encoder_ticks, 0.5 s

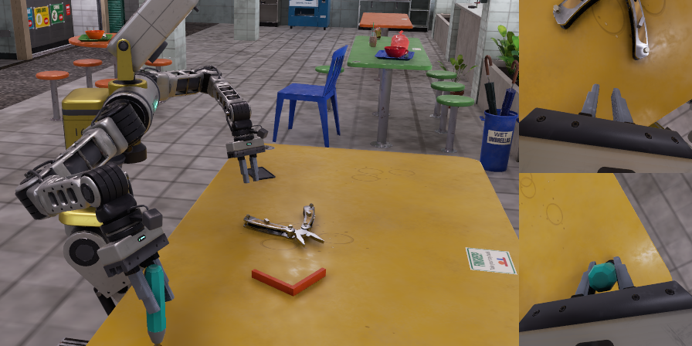R joints 119 121 -88 76 -104 85 -17, 177 -756 214, 40 -24 -88, -52 -86 0, 30. L joints 86 51 -99 124 -104 64 15, 383 115 103, 16 -27 -95, -87 -49 -1, 23. Torso joints 372. Base. Camera 271 -1623 747, 7 94 -34, 100 -7 1
3404,3424,1042,2913,868,3014,1854,30,3023,2626,922,3459,860,2773,2221,23,372,0,0,2048

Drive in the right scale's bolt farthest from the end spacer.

3365,3364,1178,2880,851,3119,1857,20,3022,2626,922,3459,859,2772,2221,23,372,0,0,2048
